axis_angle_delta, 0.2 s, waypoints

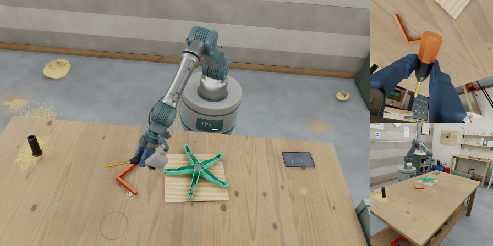R 678 -290 235, 16 -31 -94, 91 43 1, 31. Base. Camera 1503 -129 1283, -71 -1 -70, -6 100 6

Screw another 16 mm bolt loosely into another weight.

position: -2.6 4.7 -0.5; rotation: 0.44 0.77 0.46 4.3; gripper: 2.2
base: 0.0 0.0 0.0
